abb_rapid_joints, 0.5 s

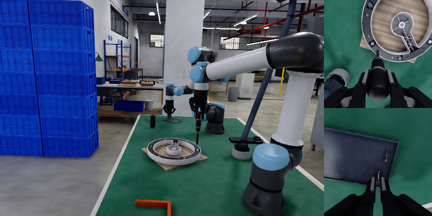R joints -57 13 127 140 91 58, 413 -723 39, -1 -1 -100, 91 -42 -1, 8. L joints 48 -3 109 106 90 -82, 262 -7 236, 0 -1 -100, 77 -64 0, 29. Camera 462 1150 542, 1 -97 -23, -100 -2 3
T_ROB_R: MoveAbsJ [-56.8,12.6,127.2,139.8,90.8,58.3], vmax, fine, tool0;
T_ROB_R: g_MoveTo 8.0;
T_ROB_L: MoveAbsJ [48.1,-3.0,109.4,106.3,89.8,-81.6], vmax, fine, tool0;
T_ROB_L: g_MoveTo 29.2;

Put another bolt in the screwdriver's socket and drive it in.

T_ROB_R: MoveAbsJ [-56.5,13.8,127.7,141.6,90.8,58.6], vmax, fine, tool0;
T_ROB_R: g_MoveTo 9.0;
T_ROB_L: MoveAbsJ [48.1,-3.0,109.7,106.7,89.9,-81.6], vmax, fine, tool0;
T_ROB_L: g_MoveTo 0.1;
